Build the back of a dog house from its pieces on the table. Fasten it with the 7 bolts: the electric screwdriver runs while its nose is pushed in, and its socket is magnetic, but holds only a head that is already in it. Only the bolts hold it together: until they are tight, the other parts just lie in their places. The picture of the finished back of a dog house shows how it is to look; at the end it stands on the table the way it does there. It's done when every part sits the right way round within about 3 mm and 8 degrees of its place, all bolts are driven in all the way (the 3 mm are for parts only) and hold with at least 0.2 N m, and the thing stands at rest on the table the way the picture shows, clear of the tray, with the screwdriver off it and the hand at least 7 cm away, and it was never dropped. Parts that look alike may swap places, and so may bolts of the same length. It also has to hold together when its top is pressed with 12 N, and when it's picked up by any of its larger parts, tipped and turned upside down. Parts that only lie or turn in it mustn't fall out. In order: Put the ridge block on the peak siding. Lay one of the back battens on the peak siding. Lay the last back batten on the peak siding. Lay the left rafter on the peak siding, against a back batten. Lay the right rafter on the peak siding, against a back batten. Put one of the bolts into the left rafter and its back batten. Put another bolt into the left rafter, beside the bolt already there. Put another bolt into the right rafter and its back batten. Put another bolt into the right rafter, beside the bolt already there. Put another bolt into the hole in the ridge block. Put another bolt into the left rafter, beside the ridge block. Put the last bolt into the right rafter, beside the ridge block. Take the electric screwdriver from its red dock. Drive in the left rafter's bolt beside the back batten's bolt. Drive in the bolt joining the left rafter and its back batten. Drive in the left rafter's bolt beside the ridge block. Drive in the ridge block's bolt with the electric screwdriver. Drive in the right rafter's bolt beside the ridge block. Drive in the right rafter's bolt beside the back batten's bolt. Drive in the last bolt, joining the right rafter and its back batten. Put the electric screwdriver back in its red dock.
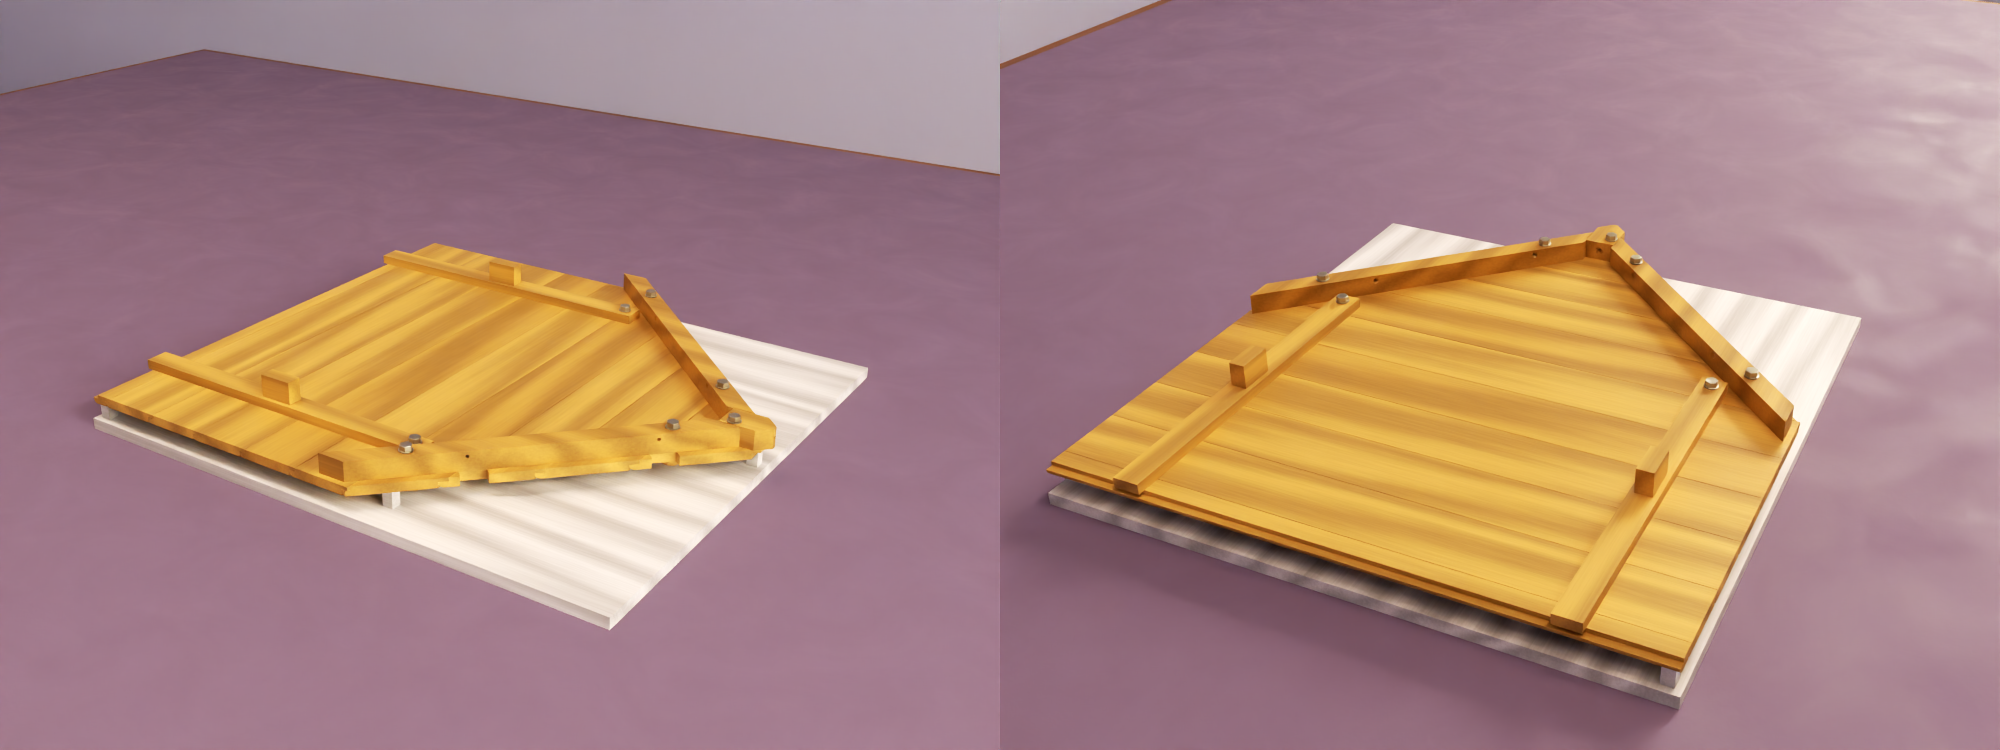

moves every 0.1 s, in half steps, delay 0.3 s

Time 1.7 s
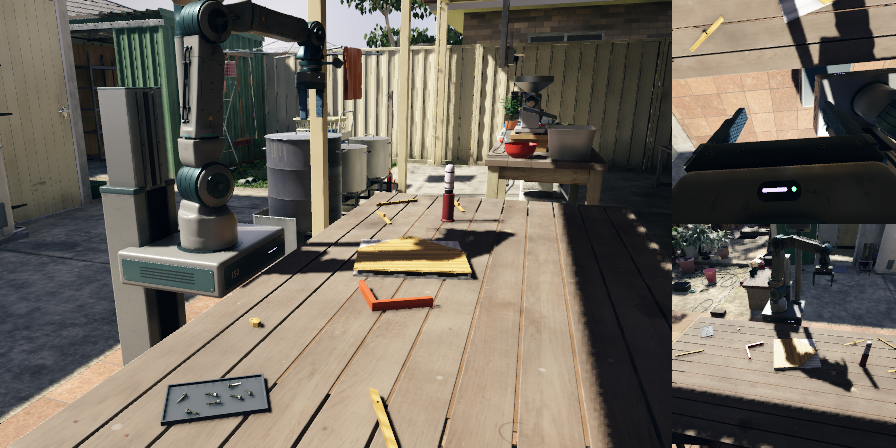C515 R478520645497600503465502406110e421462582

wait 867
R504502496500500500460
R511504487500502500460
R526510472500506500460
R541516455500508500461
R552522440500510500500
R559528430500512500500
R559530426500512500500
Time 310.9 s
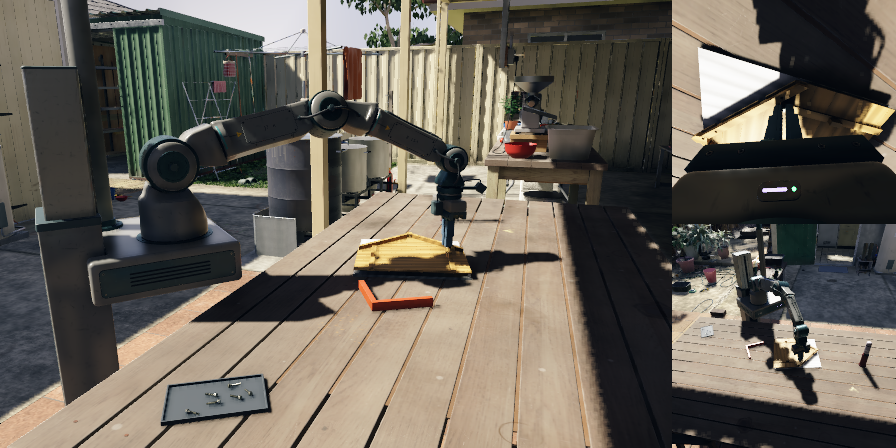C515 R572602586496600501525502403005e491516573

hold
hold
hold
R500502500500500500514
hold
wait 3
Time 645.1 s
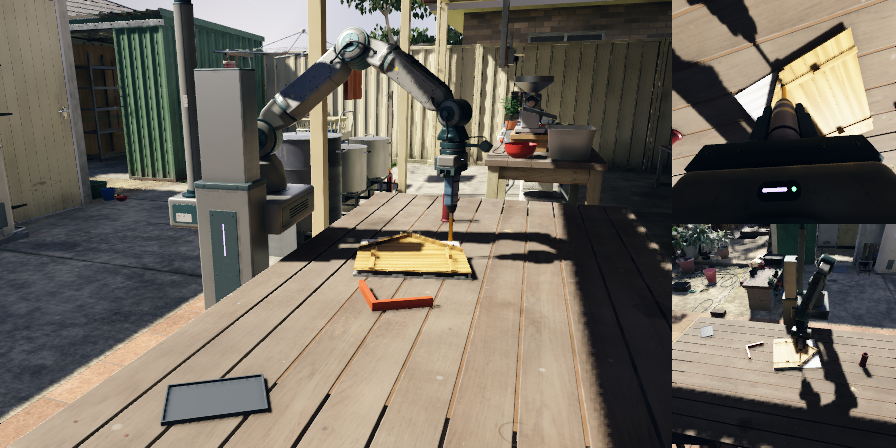C515 R571573587499600503448502414032e513474638

R498504500
hold
R500500500
R500500500
R500502500
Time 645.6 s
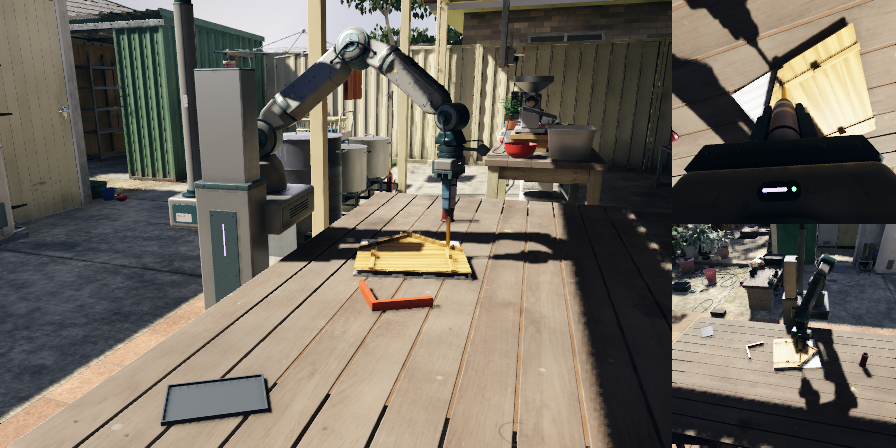C515 R570575588499600503448502414032e513474638

hold
hold
hold
hold
hold
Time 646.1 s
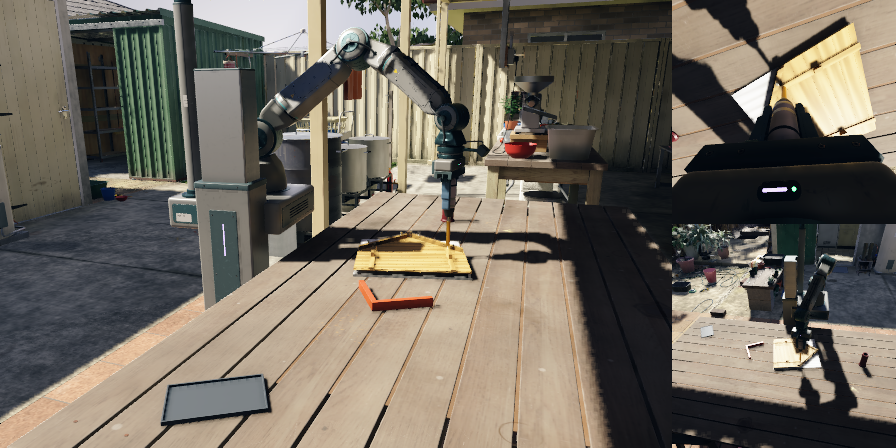C515 R570575588499600503448502414032e513474638

hold
hold
hold
hold
hold
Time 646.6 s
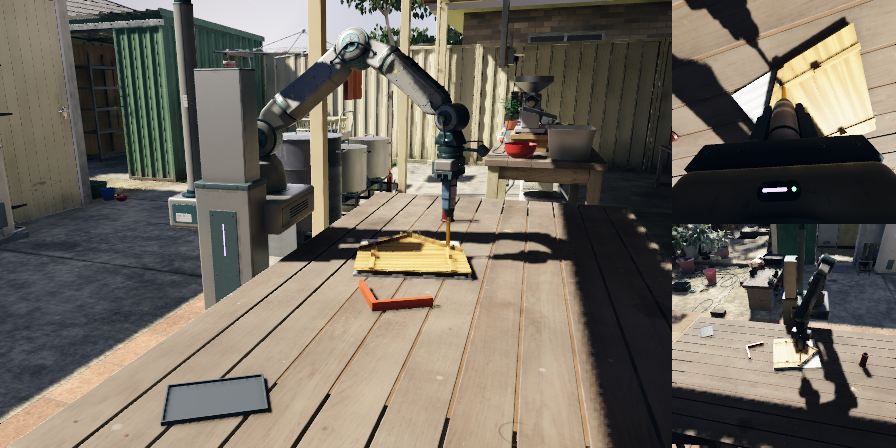C515 R570575588499600503448502414032e513474638

R498504500
R498506502
R498506502
R498506502
R498508502
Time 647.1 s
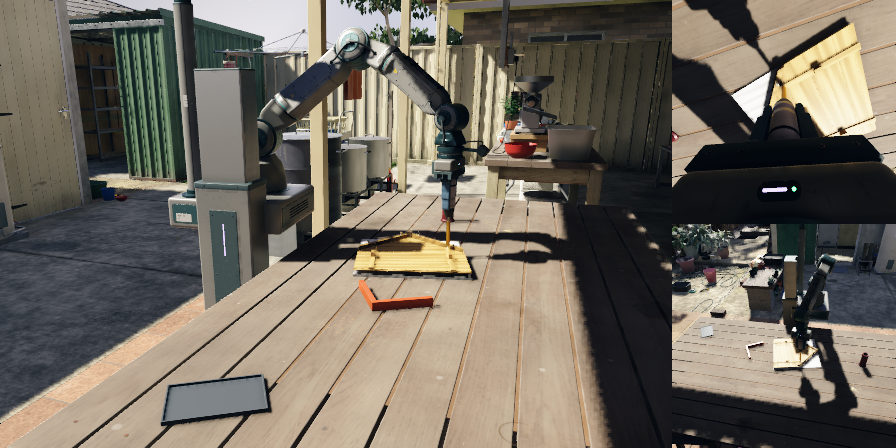C515 R570576588499600503448502414032e513474638

R498508502
hold
R498508502
hold
R500508500
